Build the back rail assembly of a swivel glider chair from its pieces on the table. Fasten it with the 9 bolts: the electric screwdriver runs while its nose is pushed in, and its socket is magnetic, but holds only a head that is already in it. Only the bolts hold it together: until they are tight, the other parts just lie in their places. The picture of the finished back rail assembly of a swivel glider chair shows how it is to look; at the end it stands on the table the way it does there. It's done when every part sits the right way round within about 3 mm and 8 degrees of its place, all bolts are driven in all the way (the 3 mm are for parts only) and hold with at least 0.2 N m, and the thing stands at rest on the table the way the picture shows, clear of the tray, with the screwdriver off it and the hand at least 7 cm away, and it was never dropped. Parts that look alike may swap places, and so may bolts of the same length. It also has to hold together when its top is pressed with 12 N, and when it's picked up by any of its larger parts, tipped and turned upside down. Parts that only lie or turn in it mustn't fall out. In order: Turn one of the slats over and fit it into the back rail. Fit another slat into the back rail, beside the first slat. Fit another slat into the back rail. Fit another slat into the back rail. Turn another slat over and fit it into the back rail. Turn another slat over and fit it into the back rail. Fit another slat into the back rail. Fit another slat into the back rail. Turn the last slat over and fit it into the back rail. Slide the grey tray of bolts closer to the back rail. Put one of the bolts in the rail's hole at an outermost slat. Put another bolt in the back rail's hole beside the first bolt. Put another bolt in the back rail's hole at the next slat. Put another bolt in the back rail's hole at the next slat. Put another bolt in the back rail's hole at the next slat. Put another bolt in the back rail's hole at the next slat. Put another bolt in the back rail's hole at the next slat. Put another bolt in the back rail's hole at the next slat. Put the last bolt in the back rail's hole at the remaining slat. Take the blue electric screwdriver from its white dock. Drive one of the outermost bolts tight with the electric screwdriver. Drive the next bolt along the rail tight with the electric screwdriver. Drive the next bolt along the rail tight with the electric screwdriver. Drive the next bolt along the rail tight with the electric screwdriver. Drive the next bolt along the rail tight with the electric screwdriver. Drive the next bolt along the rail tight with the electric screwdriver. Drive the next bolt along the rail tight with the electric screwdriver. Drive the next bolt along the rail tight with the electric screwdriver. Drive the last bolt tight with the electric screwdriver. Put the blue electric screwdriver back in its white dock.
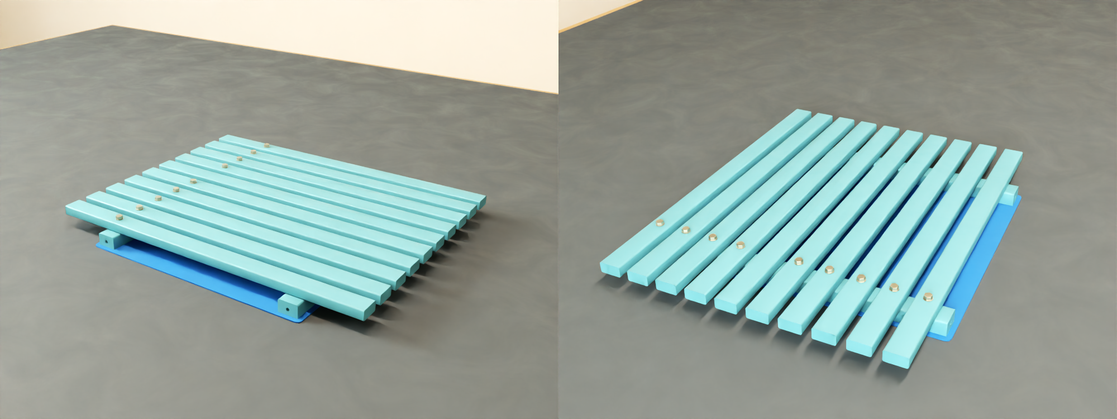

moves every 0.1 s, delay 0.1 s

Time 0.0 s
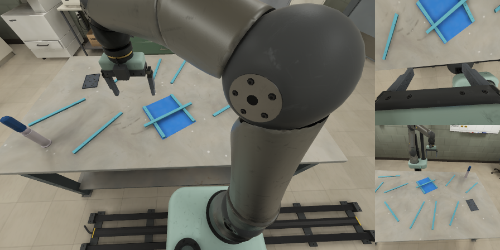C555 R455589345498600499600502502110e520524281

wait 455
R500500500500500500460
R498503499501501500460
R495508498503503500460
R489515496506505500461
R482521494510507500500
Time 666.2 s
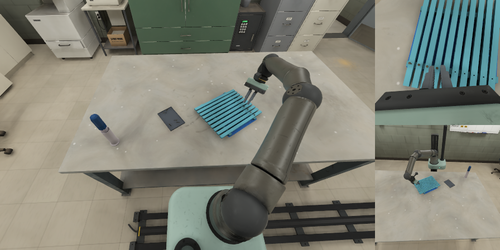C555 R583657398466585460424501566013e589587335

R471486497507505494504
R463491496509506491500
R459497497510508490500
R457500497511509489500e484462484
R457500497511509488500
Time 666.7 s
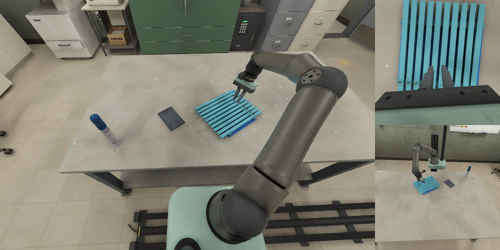C555 R565653397476594477433501574017e585567327

R458501497510508488500
R459501497509508488500
R459501497509508487500
R458501498509509487500
R458502499509509487500
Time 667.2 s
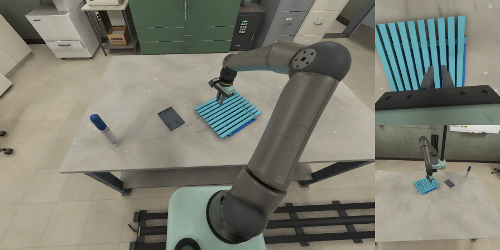C555 R541653395498600497446501584017e569550323

R459502498508508486500
R458501497507508485500
R458501498507509485500
R458502497507509486500
R458502497506508486500
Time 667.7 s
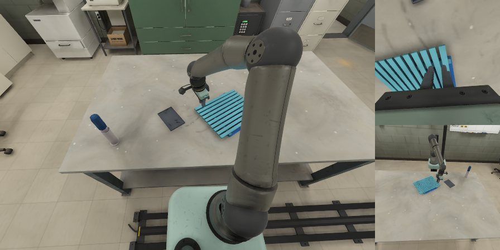C555 R518655394525596509461501592017e542544324

R458502497505508485500
R459502499505509484500
R460501498505509484500
R459501497504508485500
R459501497504508485500
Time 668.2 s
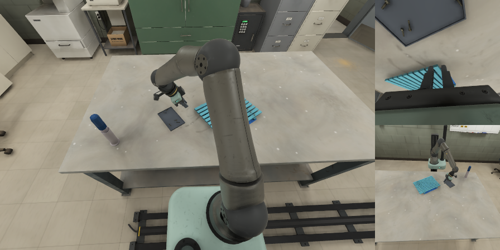C555 R495655392553584512476501597017e516552329

R458502497503509484500
R458503497502509484500e453544509
R459504498502508484500
R464507499502507485500
R468511499501506488500
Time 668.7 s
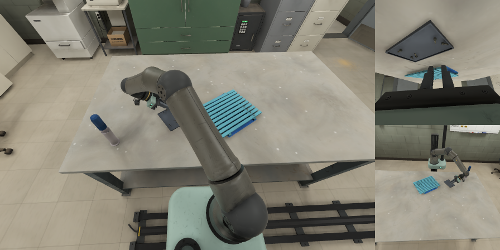C555 R472657391576565505493501600017e490574334

R481514500500504492500
R492515500
R499509500
hold
hold
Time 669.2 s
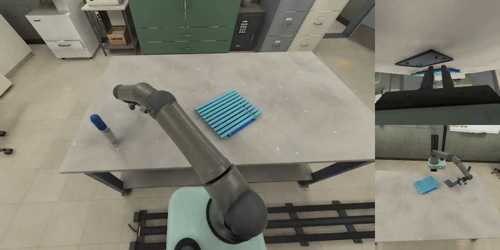C555 R465663391582557501498501600017e478592334

hold
hold
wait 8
R501504500500500500493
R503510500500499500500
R503514500
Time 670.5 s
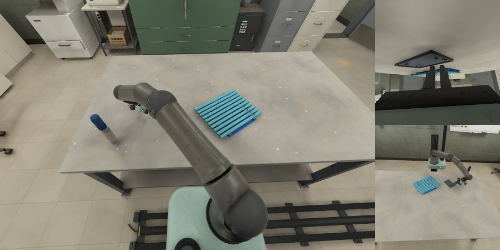C555 R466664391582557501497501600010e478592334

R502513500
R501509499
R500504499
hold
R500502500500499500490
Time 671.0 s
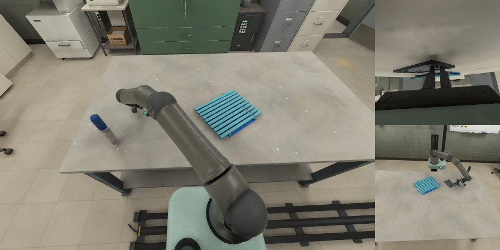C555 R466669391582557502497501600010e478594335

hold
hold
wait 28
R500501500
R502494501
R505485501500500501500
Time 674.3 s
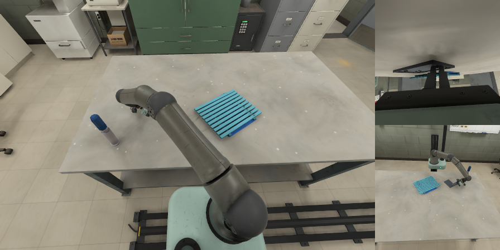C555 R466669390582557503496501600006e478594335

R513474502500500503500
R523471504500499507500
R535478506499498512500e542449503
R544488507498497516500
R548496508498497518500
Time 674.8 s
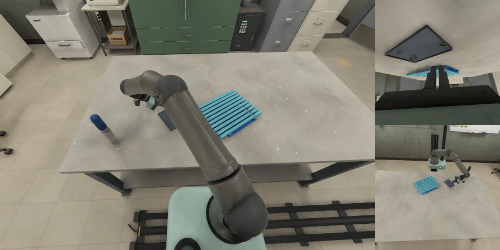C555 R477657392576565504494501600006e490575335

R548499507498497519500
R549500507498497519500
R549500508498497519500
R548500509497496519500
R548500509497496518500
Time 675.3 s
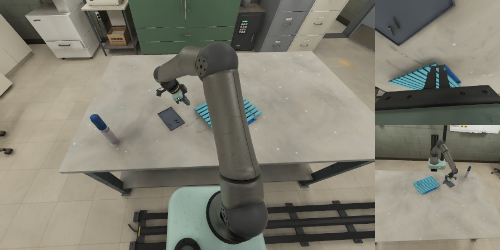C555 R503656396549587506487501599006e520554333

R547499507497497518500
R547499507496497519500
R549499507496496519500
R551500508496496518500
R550500508496496518500
